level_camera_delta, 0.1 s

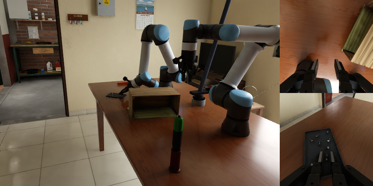R -136 525 1595, -69 61 39, 49 -1 87, 15. L 258 259 1065, 1 100 0, -50 0 87, 39. Camera 561, 1 31 95, 100 -2 0

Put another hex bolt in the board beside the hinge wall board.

R499503501500499500500 L500500500
